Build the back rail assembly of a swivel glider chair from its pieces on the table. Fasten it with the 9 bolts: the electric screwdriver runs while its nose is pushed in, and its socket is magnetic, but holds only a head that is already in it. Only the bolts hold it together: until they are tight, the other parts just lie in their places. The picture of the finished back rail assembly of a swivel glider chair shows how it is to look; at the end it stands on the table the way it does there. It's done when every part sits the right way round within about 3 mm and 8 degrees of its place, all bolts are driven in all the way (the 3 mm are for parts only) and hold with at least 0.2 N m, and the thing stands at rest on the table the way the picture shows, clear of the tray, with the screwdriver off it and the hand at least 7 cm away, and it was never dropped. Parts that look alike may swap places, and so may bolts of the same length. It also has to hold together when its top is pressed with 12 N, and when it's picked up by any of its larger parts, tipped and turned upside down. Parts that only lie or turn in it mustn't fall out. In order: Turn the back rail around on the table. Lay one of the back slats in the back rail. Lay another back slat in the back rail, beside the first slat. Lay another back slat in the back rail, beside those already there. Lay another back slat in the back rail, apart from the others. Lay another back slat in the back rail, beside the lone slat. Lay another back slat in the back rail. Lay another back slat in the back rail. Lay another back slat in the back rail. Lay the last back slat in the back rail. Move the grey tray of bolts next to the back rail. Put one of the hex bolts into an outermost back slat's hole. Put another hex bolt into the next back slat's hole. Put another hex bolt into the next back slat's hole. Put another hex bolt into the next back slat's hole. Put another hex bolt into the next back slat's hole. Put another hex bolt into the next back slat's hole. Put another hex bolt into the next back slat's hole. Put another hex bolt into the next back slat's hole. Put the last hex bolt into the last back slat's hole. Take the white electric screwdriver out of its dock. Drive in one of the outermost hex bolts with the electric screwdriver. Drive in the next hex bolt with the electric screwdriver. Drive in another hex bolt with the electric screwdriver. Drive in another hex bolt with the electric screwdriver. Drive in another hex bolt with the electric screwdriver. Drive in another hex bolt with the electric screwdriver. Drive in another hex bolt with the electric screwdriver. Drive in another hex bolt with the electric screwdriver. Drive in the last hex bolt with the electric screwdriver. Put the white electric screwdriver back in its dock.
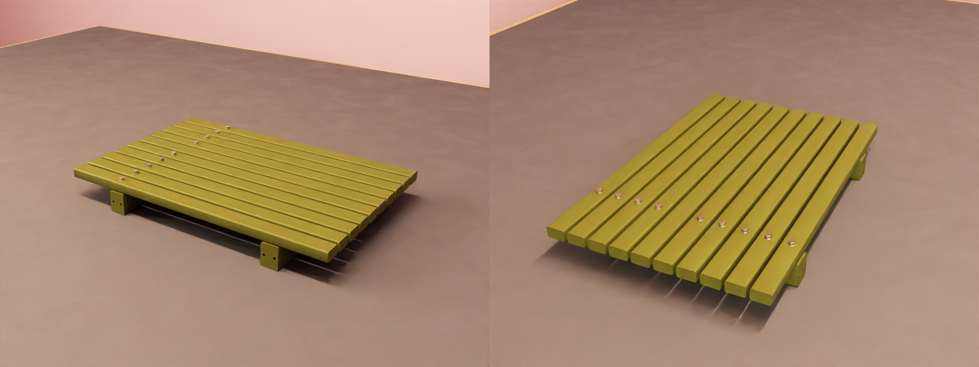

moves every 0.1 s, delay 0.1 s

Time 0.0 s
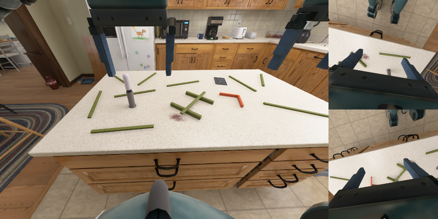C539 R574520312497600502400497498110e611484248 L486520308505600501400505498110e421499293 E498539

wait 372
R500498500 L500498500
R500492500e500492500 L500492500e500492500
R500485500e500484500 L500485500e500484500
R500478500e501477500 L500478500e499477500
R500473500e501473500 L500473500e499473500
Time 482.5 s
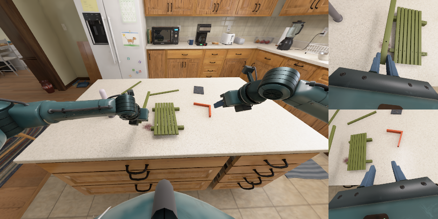C539 R564570345493577563599498514045e626547266 L471599349495583556600507498017e400545296 E500539

L517530504500498498500
L509529502500498499500
L503525501
L500520500
L500515499
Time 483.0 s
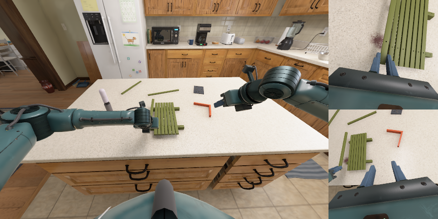C539 R564569345493577563599498514045e626547266 L480615350494584554600505502017e409552300 E500539

L500509500
L500504500
hold
hold
hold
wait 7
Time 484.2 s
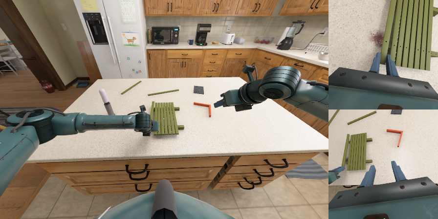C539 R564569345492577563599498514045e626547266 L479619350495584554600505502017e409555300 E500539

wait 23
L500501500
L500502500
L500504500501501500500
L500505500
L500506500
L500505500500501499500
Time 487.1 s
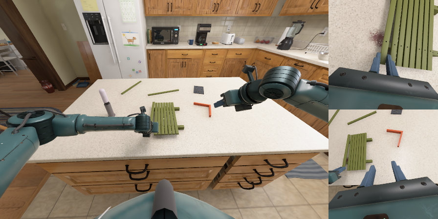C539 R564569345493577563599498514045e626547266 L479621350495584555600505501017e409556300 E500539

L500505500
L499504500501500500500
L500504500
L500503499
L500503499
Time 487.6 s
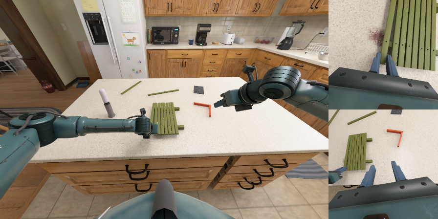C539 R564569345492577563599498514045e626547266 L479624350496583555600505500017e409557299 E500539

L500504499
hold
L500503499
hold
L500500500500500500500
L500500500499500500500
hold
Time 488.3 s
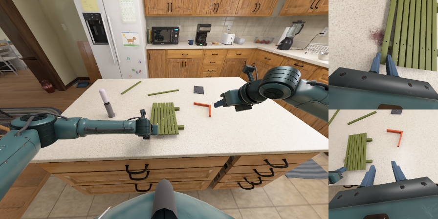C539 R564569345492577563599498514045e626547266 L479624350496583556600505500017e409558299 E500539

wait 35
L500500499
hold
L499500499499500500515
L499500499499500500504
L500499500
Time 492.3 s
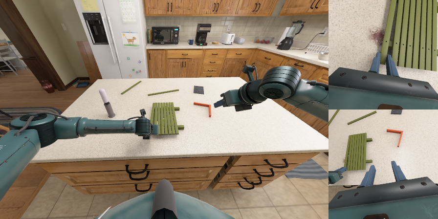C539 R564569345492577563599498514045e626547266 L479625350496583555600505500022e409558299 E500539

hold
L500497500
L500495500
L500493500
L500491500
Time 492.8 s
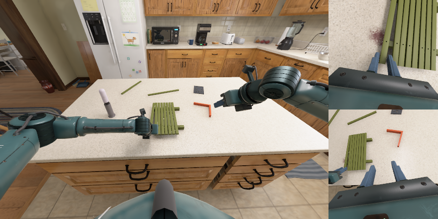C539 R564569345493577563599498514045e626547266 L479623350496583555600505500021e409557299 E500539

L499490499500499500500
L496492497500496500500
L492496497500495500500
L489499498
L487500500500499501500
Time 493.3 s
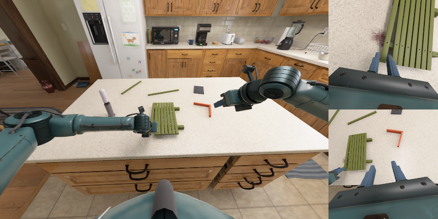C539 R564569345492577563599498514045e626547266 L478619349494583555600505505021e408555299 E500539

L485501500
L485503500
L490507500
L496509500
L500509499
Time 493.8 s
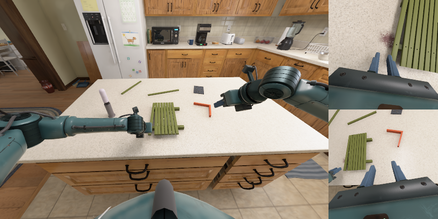C539 R564569345492577563599498514045e626547266 L471621349492583555600505505021e403555296 E500539

L502507499
L505504500
L507502501
L508501500
L508500500
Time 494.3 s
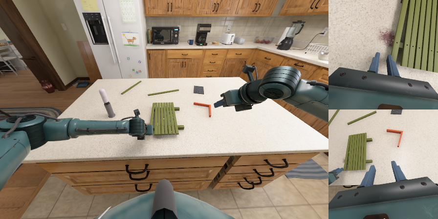C539 R564569345493577563599498514045e626547266 L472624349492583555600505505021e405557297 E500539

L506500500
L503500500
hold
hold
hold
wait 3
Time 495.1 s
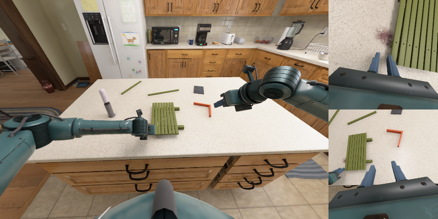C539 R564569345493577563599498514045e626547266 L475624349492583555600505505021e407557298 E500539

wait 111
L500499500
L499497500
L498492500
L497484500
L495476500500500499504
L491468499500501499500
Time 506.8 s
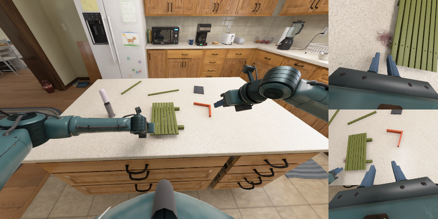C539 R564569345492577563599498514045e626547266 L474619349493583555600505505022e405556298 E500539

L486463497500502498513
L480460496499503497500
L474461495499504497512
L471462495500504497500
L470463494501505497500
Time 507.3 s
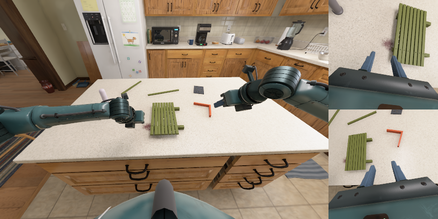C539 R564569345492577563599498514045e626547266 L464599347499584555600501500046e393546291 E500539

L470464494502505499500
L470464494503505500500
L470465495504506502500
L471468495505506503500
L475472496505505503500
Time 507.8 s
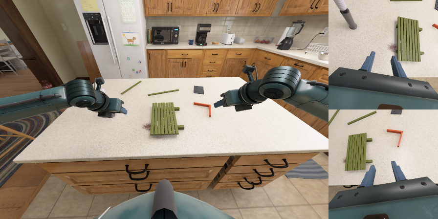C539 R564569345492577563599498514045e626547266 L447579344505580559599501490046e378538275 E500539

L479477497504503502500
L485482498502502501500
L490489499501502501500
L495495500
hold
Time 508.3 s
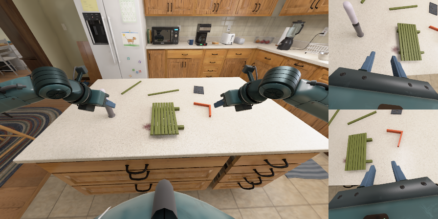C539 R564569345492577563599498514045e626547266 L439570342506577563599504485046e372535265 E500539

hold
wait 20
B500501500
B500503500
B500506500
B500508500
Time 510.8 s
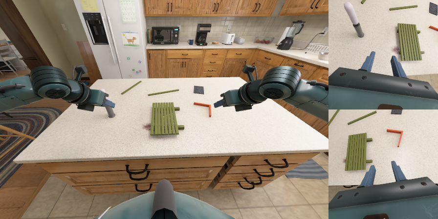C539 R564569345492577563599498514045e626547266 L438570342506577563599504485046e372535265 E500539

B501510501
B501511501
B501513500
B501515500
B501518501
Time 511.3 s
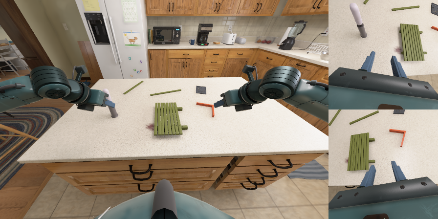C539 R564569345492577563599498514045e626547266 L439570342506578563599504485046e372535265 E500539

B501519501
B501521501
B501522500
B501524500
B501526501
